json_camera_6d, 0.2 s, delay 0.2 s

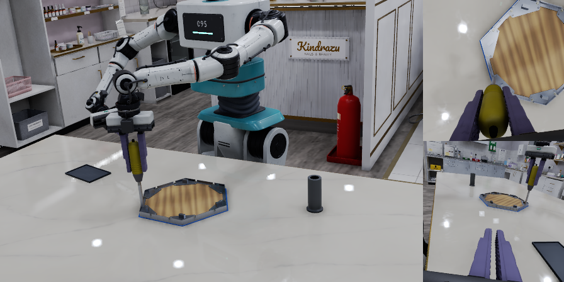R -339 -30 2029, 58 45 -68, -81 25 -53, 8. L -220 78 1556, 9 94 33, 99 -4 -13, 34. Base. Camera 721, -7 -94 -34
{"right": {"position": [-0.339, -0.030, 2.029], "rotation": [0.066, -0.860, -0.506, -0.812, 0.249, -0.528], "gripper": 0.008}, "left": {"position": [-0.220, 0.078, 1.556], "rotation": [0.110, -0.343, 0.933, 0.990, -0.043, -0.132], "gripper": 0.034}, "base": [0.000, 0.000, 0.000]}

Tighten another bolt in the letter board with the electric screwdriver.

{"right": {"position": [-0.339, -0.030, 2.029], "rotation": [0.067, -0.859, -0.507, -0.812, 0.248, -0.529], "gripper": 0.009}, "left": {"position": [-0.220, 0.077, 1.555], "rotation": [-0.696, -0.195, 0.691, 0.715, -0.278, 0.642], "gripper": 0.024}, "base": [0.000, 0.000, 0.000]}
